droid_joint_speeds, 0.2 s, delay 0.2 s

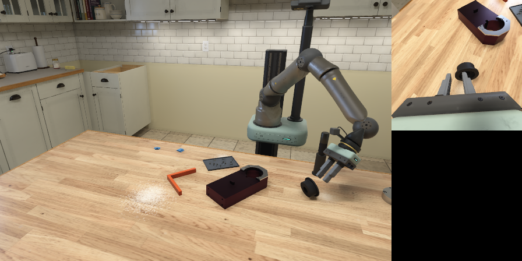R joints -32 47 7 82 -55 64 -51, 619 247 93, 42 -52 -74, -84 -53 -11, 26. Torso joints 430. Base. Camera 1518 95 608, -87 -32 -38, -34 94 -2

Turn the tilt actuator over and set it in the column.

[-0.36, 0.54, -0.35, -0.29, -0.32, 0.50, 0.46, 0.77, 0.000, 0.000, 0.000, 0.00]
